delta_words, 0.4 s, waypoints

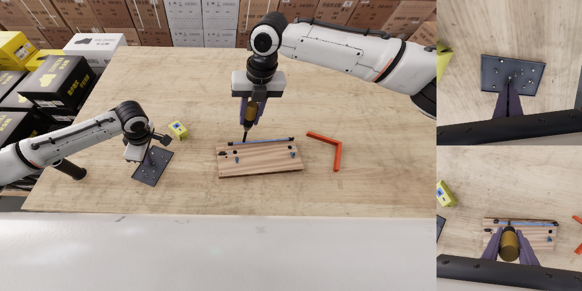R 99 433 359, 0 100 0, 100 0 -1, 34. L -265 576 284, -21 98 2, -8 0 -100, 2. Base. Camera 593, 0 85 52, 100 0 0

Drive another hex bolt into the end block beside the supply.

R up 2 near 1 tipaway 0 close 10 L down 1 tipaway 0 open 1 B500500500
